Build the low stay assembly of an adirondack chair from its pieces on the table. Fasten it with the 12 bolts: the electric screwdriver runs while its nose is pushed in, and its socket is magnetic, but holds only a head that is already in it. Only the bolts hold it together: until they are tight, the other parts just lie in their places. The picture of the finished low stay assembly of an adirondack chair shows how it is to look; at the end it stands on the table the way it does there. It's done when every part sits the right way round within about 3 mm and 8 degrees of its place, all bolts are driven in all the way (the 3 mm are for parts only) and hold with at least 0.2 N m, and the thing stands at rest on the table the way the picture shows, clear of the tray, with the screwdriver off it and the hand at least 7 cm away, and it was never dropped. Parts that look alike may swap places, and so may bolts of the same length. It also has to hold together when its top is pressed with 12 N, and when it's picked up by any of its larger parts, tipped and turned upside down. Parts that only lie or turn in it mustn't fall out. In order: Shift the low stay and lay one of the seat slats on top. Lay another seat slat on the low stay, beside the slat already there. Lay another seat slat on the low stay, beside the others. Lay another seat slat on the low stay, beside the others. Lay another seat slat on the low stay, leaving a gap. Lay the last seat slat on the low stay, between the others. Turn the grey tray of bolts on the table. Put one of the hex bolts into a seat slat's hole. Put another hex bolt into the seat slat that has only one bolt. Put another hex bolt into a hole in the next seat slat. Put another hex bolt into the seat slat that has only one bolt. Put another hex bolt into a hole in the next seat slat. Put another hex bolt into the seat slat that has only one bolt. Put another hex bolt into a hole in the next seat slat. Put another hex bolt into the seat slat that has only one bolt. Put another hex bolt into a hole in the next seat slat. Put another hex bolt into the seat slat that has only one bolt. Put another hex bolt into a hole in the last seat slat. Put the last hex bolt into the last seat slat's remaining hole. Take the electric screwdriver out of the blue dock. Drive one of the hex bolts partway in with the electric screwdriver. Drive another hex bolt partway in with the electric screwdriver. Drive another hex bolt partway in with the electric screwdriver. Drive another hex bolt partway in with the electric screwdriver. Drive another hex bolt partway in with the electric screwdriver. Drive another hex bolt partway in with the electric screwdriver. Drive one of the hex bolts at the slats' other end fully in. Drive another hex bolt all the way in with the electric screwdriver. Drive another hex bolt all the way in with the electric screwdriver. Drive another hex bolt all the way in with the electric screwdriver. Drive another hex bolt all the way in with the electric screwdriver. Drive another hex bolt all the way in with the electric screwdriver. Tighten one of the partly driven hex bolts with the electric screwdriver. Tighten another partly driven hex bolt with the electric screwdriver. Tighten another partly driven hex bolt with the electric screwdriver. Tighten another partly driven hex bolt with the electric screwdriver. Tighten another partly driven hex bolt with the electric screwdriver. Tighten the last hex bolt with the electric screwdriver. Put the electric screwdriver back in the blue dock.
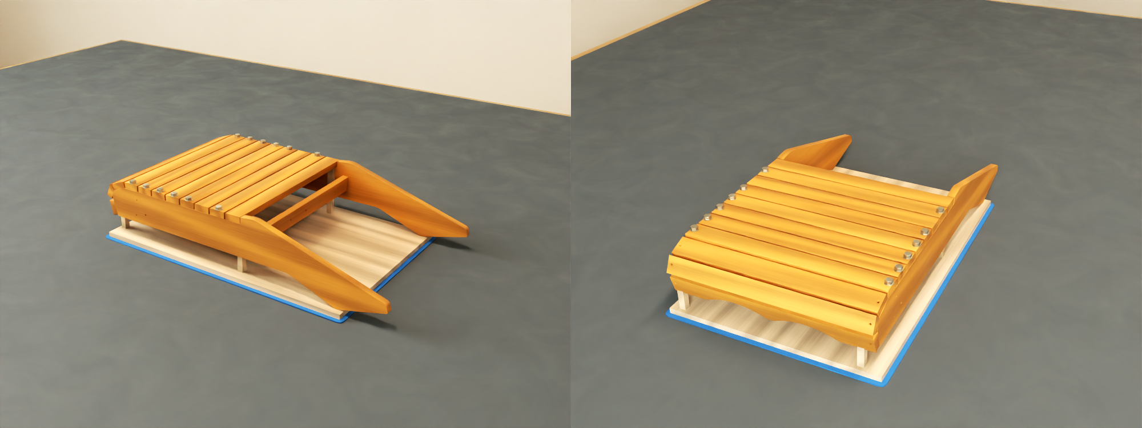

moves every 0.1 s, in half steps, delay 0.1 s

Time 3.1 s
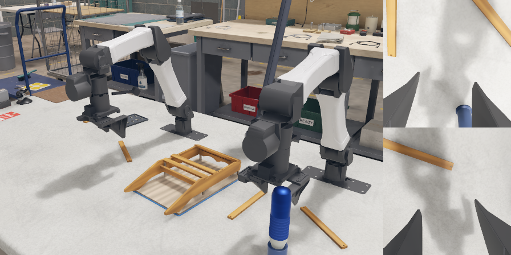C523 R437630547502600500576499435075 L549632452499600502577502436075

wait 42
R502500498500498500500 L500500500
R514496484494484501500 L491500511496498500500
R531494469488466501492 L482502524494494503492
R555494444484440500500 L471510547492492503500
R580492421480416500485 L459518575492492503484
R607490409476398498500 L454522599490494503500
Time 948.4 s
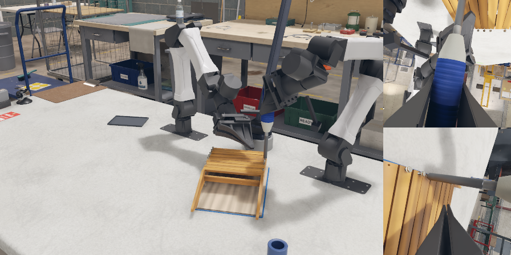C523 R543629519521550416525414455002 L549602521435549558434503425037

hold
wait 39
L493464507498506520500
L491448511495508529500
L489434515494508537500
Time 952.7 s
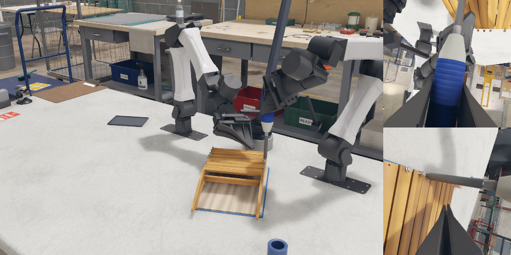C523 R543629519520550416525414455002 L549602521435549558434503425037

L488424517494510541500
L486422518494512543500
L484428516496512539500
L487438511495510533500
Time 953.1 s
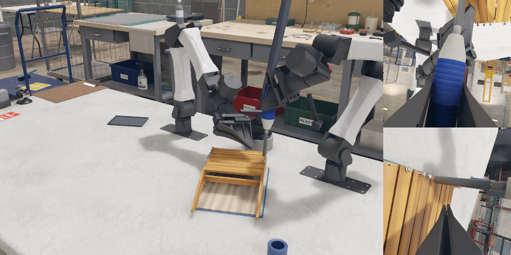C523 R543629519520550416525414455002 L550600521433547557434497425037

L493448509495506529500
L499456508492504525500
L501460508492504523500
L501464506494504519500
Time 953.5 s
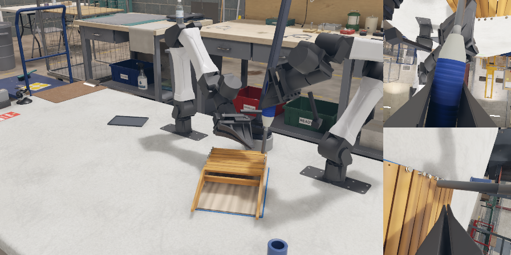C523 R543629519520550416525414455002 L550598522431545557434494425037

hold
R497502508 L493462509496508521500
R497502514 L488446517493514529500
R498504520502504500500 L486436524491518533500
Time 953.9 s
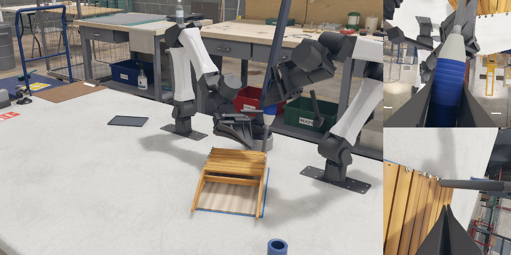C523 R543629519521550416525414455002 L552597523431545557434492426037

R499504526 L487434527490522537500
R499504530 L487434527490522537500
R497504530 L487436525490520535500
R496504524 L488450521495516527500
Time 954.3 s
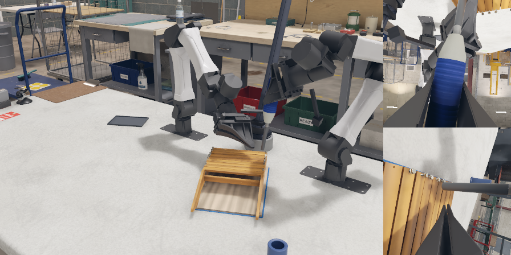C523 R543629521521550416525414456002 L552596525432544559431489429037

R496504522 L492470517498512516500
R498506518504502500500 L493490509502506504500
L496508502506502495500
R495506513 L498518502507500489500
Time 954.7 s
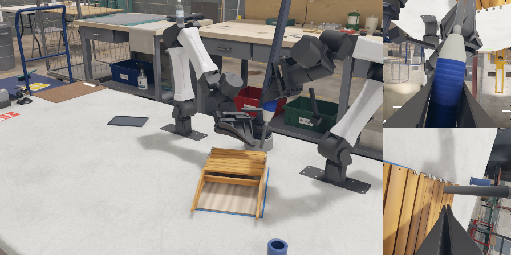C523 R544629523520549415525414456002 L552595526433543561429487431037

L500518504507500489500
L498516504
L499508506504502496500
hold
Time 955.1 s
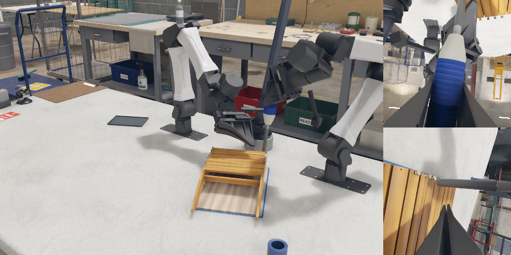C523 R544629523520550416525414455002 L552599526436546561429494430037

hold
L495494507
hold
hold
hold
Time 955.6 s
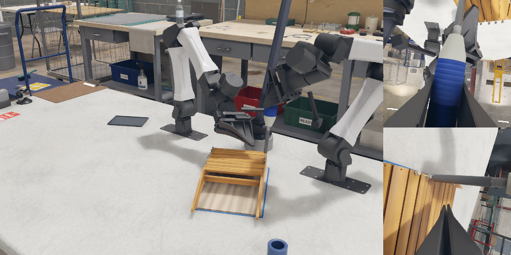C523 R544629523520550416525414455002 L553600526437547561429495430037

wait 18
L492488505503502508500
L491478507503502510500
L491470507503502514500
L489468507
L488468505502504516500
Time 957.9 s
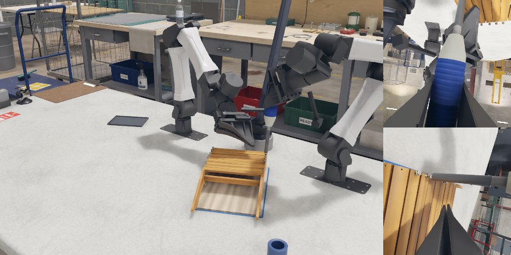C523 R544629523520550416525414455002 L553600526437547562429497430037

L486468503498506520500
L486468501494508523500
L486468503494510523500
hold
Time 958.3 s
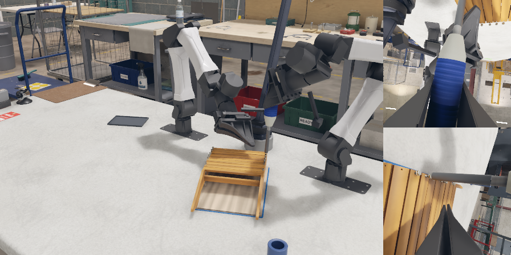C523 R544629523520550416525414455002 L553600526437547561429496430037

hold
hold
hold
hold
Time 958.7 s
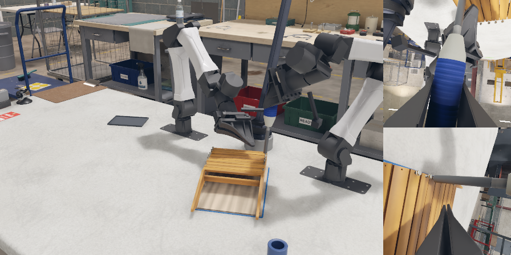C523 R544629523520550416525414455002 L552600526437547561428494431037

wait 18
L489466507502504516500
hold
L489466507504504516500
hold
L489466507504502516500
hold
L489468507
L489468507502504516500
hold
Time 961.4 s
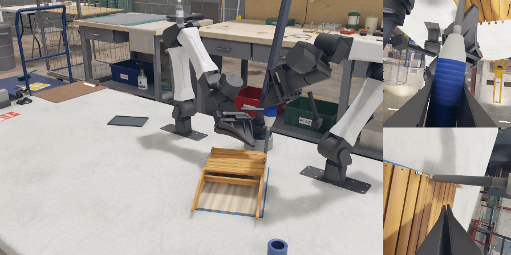C523 R544629523520550416525414455002 L553600526437547561429495430037

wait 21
L488468505502504516500
L489468507
L489468509504504516500
hold
L489468507
L486466505498506518500
L486466505496508522500
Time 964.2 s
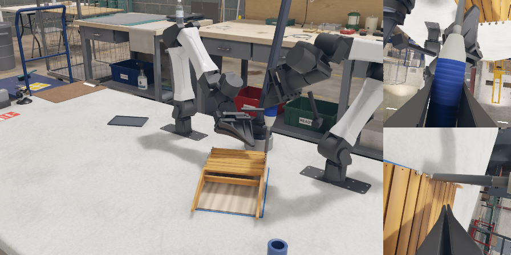C523 R544629523520550416525414455002 L553600526437547562429496430037

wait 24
L488466505500506518500
L489466507502504516500
L489468509504504516500
hold
L489466507502504518500
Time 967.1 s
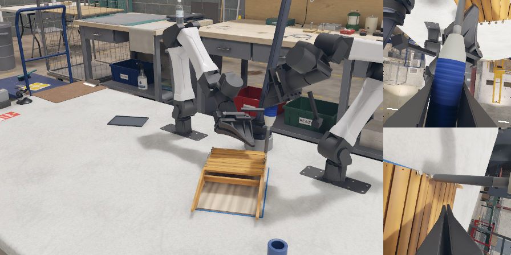C523 R544629523520550416525414455002 L553600526437547561429496430037

L486466505498508520500
L486466503496508522500
hold
hold
hold
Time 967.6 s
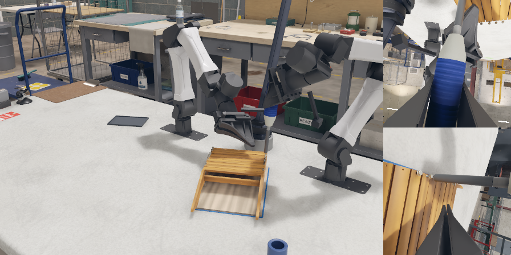C523 R544629523520550416525414455002 L553600526437547561429495430037

hold
L489466507
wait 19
L488466505498508520500
hold
hold
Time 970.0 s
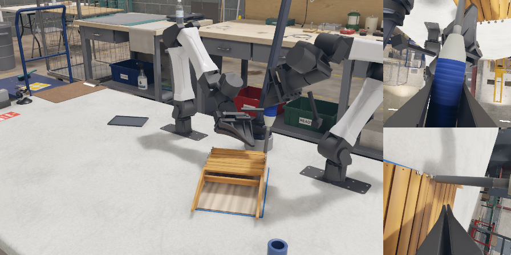C523 R544629523521550416525414455002 L552600526437547561428494431037

hold
L489466507502504516500
L491466509503502514500
L491468509505502514500
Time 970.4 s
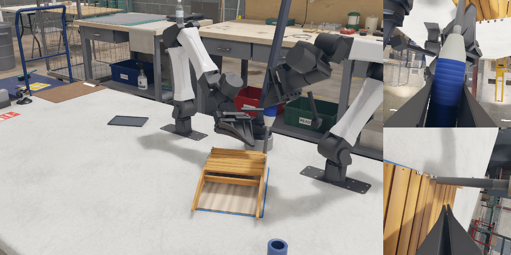C523 R544629523521550416525414455002 L552600526437547561428493431037

hold
L486470505503502514500
L484474506505504512500
L482478504505504510500
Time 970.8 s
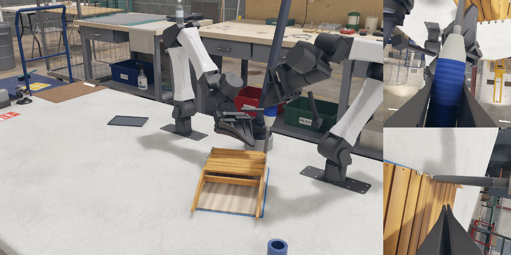C523 R544629523521550416525414455002 L553600526437547561429495430037

L480482502505504506500
L480484500505504506500
L482484500505504506500
L484480500
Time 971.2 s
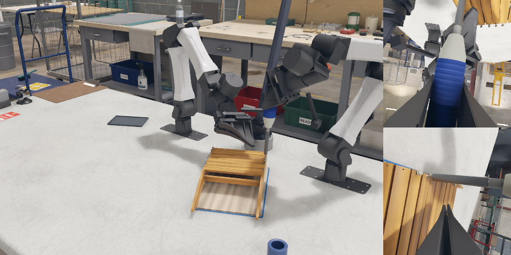C523 R544629523521550416525414455002 L552601526438548562428498430037

hold
hold
hold
hold
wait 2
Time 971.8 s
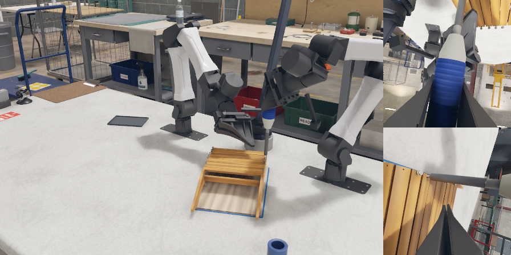C523 R544629523521550416525414455002 L551601525439549562429500430037

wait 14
L490478503503504510500
L492482505503504508500
L493484507
L493484509501506508500
L493484511
L493484511501506508500
hold
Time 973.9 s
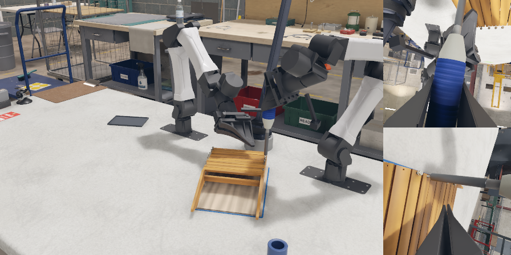C523 R544629523521550416525414455002 L551601526439549563428500430037

L493484509503506508500
hold
L493484509
hold
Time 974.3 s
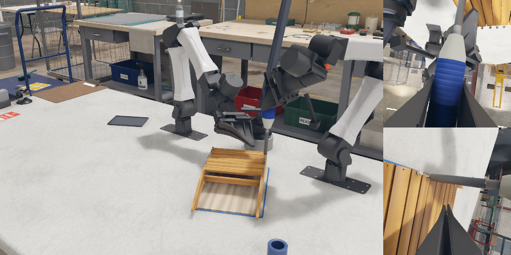C523 R544629523521550416525414455002 L551601526440549563427500431037

hold
L493484507
L492484505503502508500
hold
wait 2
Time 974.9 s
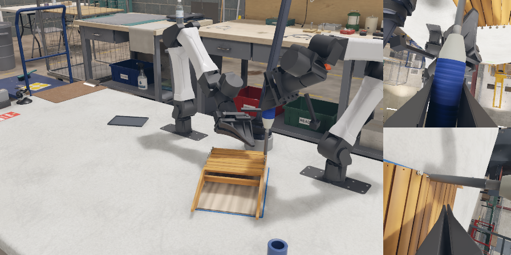C523 R544629523521550416525414455002 L551601526440549563427500431037

hold
hold
hold
hold
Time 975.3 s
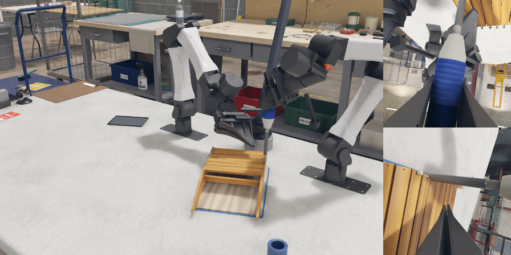C523 R544629523521550416525414455002 L551601526440549563428500431037

hold
hold
hold
hold
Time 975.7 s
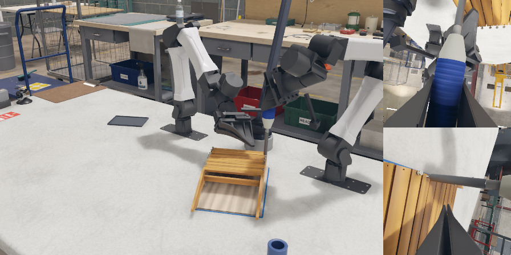C523 R544629523521550416525414455002 L551601526440549563428500431037

hold
hold
hold
hold
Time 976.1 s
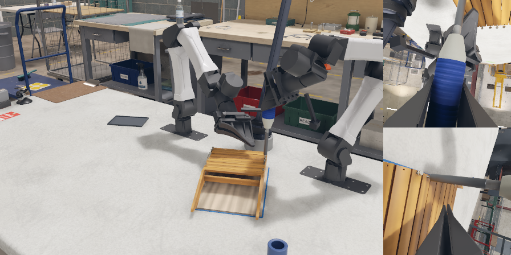C523 R544629523521550416525414455002 L551601526440549563428500431037

hold
hold
hold
hold
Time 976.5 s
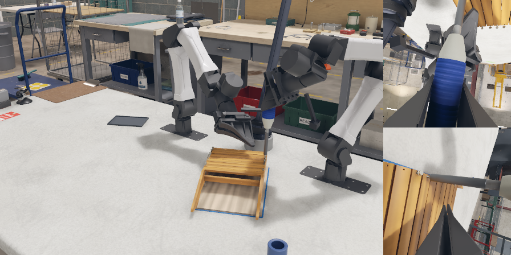C523 R544629523521550416525414455002 L551601526440549563428500431037

hold
hold
hold
hold
hold
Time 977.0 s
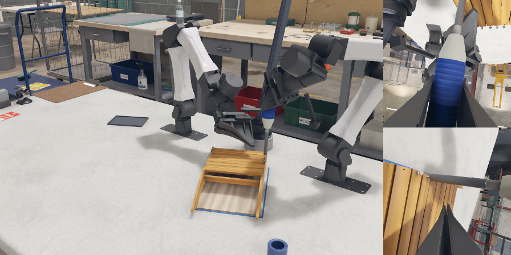C523 R544629523521550416525414455002 L551601526440549563428500431037

L494484505503502506500
hold
L494484505504502504500
L494484505506500503500
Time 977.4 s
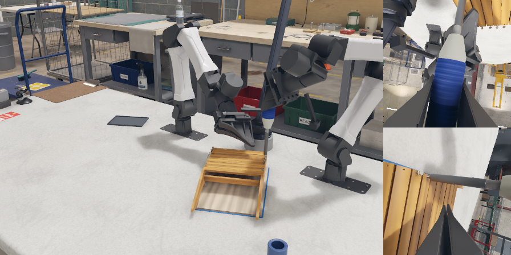C523 R544629523521550416525414455002 L551601526440549563428500431037

hold
L495484507
hold
L497486508506500501500
hold
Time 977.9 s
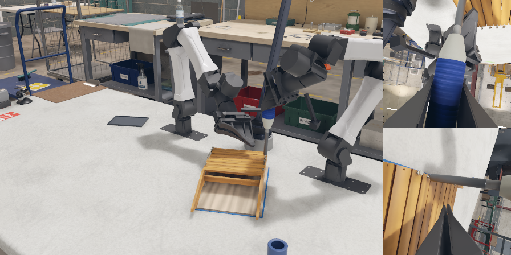C523 R544629523521550416525414455002 L551601526440549563428500431037

hold
hold
L497486506
L497484506505502506500
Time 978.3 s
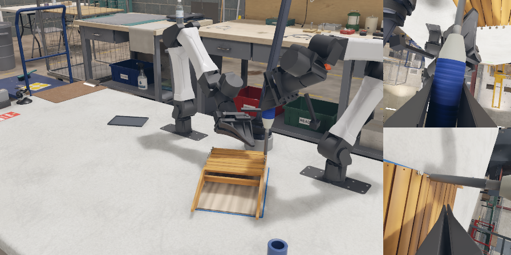C523 R544629523521550416525414455002 L551601526440549563428500431037

L494484505503504506500
hold
hold
hold
L497484506
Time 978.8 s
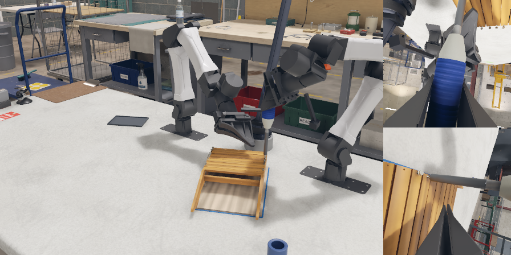C523 R544629523521550416525414455002 L551601526440549563428500431037

hold
hold
hold
hold
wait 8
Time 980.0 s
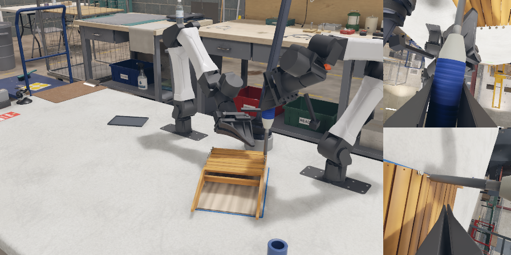C523 R544629523521550416525414455002 L551601526440549563428500431037

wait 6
L494484505
L494484505503502506500
hold
L494484505504500504500
hold
L494486505506500503500
hold
hold
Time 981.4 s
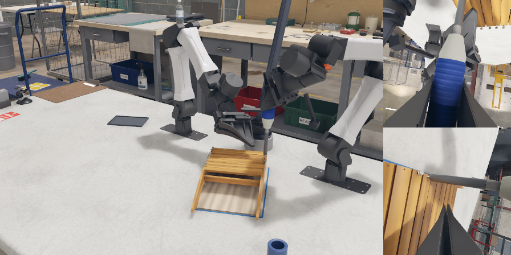C523 R544629523521550416525414455002 L551601526440549563428501431037

L497486506506500501500
hold
L497486508508500501500
hold
L497486506504502504500
L496484504503502506500
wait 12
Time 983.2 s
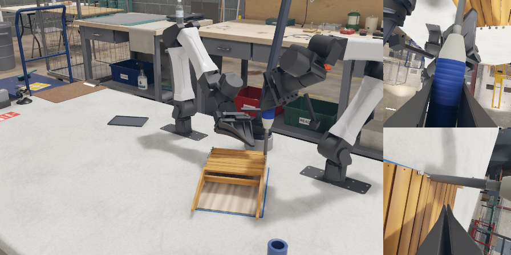C523 R544629524521550416525414455002 L551601526440549563428500430037

hold
hold
hold
hold
hold
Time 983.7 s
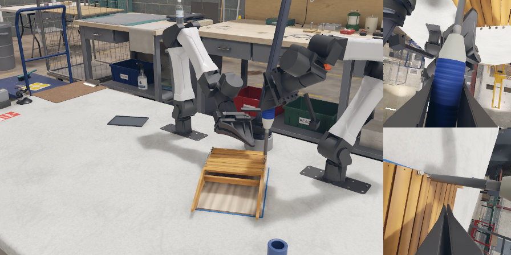C523 R544629524521550416525414455002 L551601526440549563428500430037

hold
hold
hold
hold
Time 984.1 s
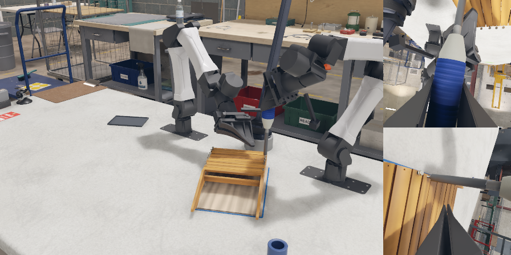C523 R544629524521550416525414455002 L551601526440549563428500430037

hold
L497474506501504514500
L499458508496504522500
L499452510495506529500
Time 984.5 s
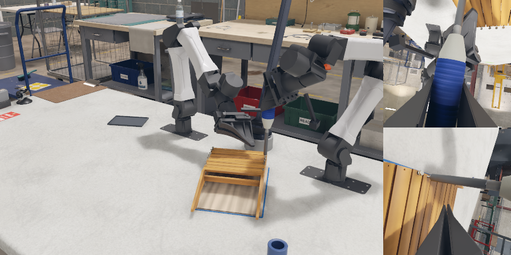C523 R544629524521550416525414455002 L551601526439549563428500430037

L499450510
L497454512
L495460513502504518500
L493464513
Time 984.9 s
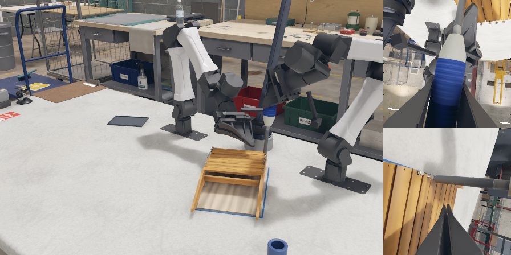C523 R544629524521550416525414455002 L552600526437548562428496431037

hold
L491466511500506518500
L489464509496510522500
L487466507
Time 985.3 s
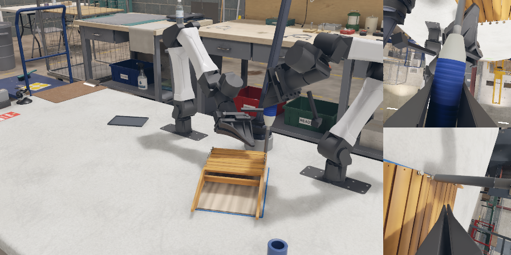C523 R544629524521550416525414455002 L552599527437547562428496430037

L487466507
hold
hold
hold
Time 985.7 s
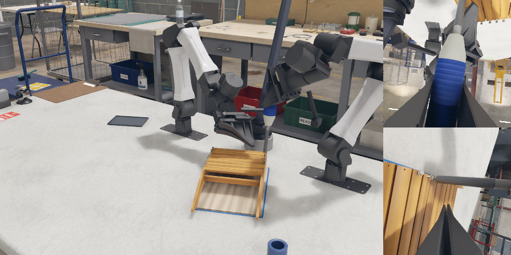C523 R544629524521550416525414455002 L552599526437547562428495431037

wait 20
L487468507
L484470506502506516500
L482474504503506512500
L480480502505504508500
L478484502505504506500
L480484502505504506500
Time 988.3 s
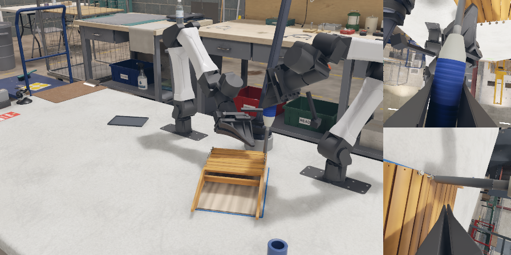C523 R544629524521550416525414455002 L552600526438548562428497431037

L480482502503504508500
L482480502
hold
hold
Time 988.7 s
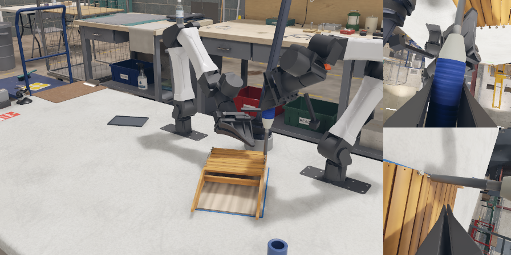C523 R544629524521550416525414455002 L551601526440549563428500431037

hold
hold
hold
hold
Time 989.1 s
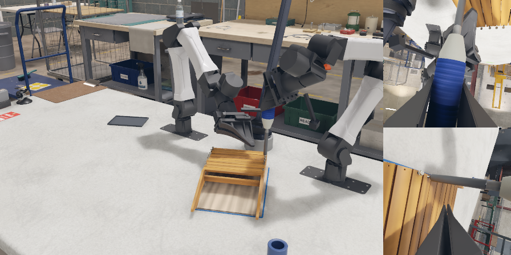C523 R544629524521550416525414455002 L551601526440549563428500431037

hold
hold
hold
hold
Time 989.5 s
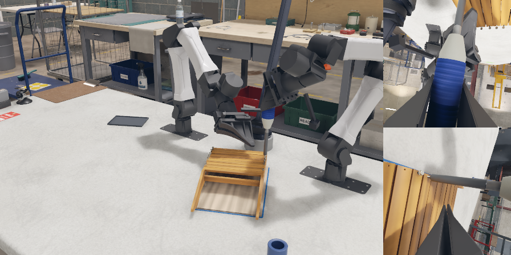C523 R544629524521550416525414455002 L551601526440549563428500431037

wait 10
L488480505501504510500
L492484505503502508500
L494486505505502506500
L495486507504500504500
L495484507506500503500
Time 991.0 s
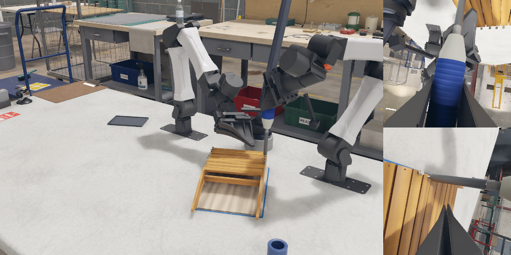C523 R544629524521550416525414455002 L551601526440549563428500431037

L495484509
hold
hold
L495484507506500503500
